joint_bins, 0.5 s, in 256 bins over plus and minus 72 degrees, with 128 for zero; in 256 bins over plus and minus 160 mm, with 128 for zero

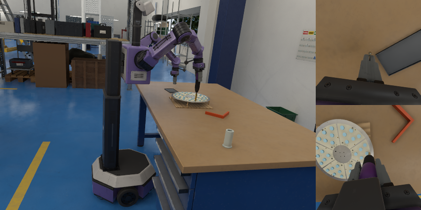R joints 146 35 40 112 -40 -73 75, 489 -175 222, 17 -1 -98, -3 -100 0, 35. L joints 130 32 1 81 -13 -53 149, 549 431 61, 4 -3 -100, -63 -78 0, 2. Torso joints 686. Base. Camera -311 -1701 523, 30 91 -29, 95 -29 8

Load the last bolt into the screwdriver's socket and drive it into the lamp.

128 128 128 128 128 128 128 0 150 168 128 169 109 151 89 0 128 128 128 128
